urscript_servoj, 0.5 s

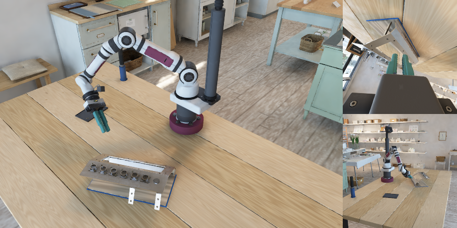R joints 44 51 88 16 96 -14, 380 -130 124, 20 78 -59, -96 3 -29, 10. Camera 838 678 850, -59 -55 -59, -68 73 0
servoj([0.7660, 0.8844, 1.5310, 0.2837, 1.6699, -0.2387])
rq_move(223)

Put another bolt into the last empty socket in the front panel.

servoj([0.8217, 0.9233, 1.2376, -0.1437, 1.6286, -0.4228])
